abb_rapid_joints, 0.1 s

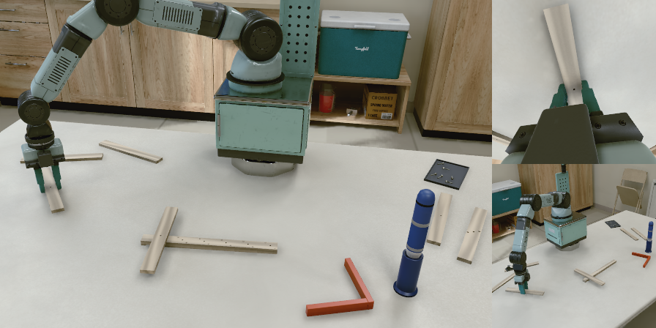R joints 64 69 5 74 -8 37 -94, 277 -541 19, 0 0 -100, 61 -80 0, 30. Camera 1276 149 682, -87 -14 -47, -16 99 1
MoveAbsJ [64.4,69.0,5.0,73.9,-8.0,37.4,-93.6], vmax, fine, tool0;
g_MoveTo 29.9;

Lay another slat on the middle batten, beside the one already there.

MoveAbsJ [64.2,66.3,5.2,75.8,-7.9,38.3,-93.2], vmax, fine, tool0;
g_MoveTo 19.9;
